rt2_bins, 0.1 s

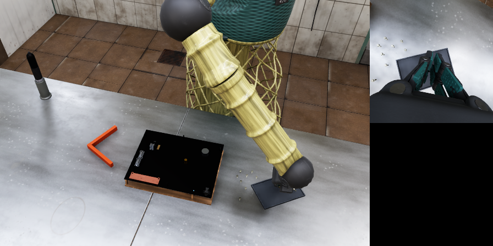R 671 -312 810, -39 31 -87, 63 78 0, 7. Base. Camera 1094 -893 1762, -60 33 -73, 48 88 0

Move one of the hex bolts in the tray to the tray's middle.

0 128 128 126 128 128 127 237 128 128 128
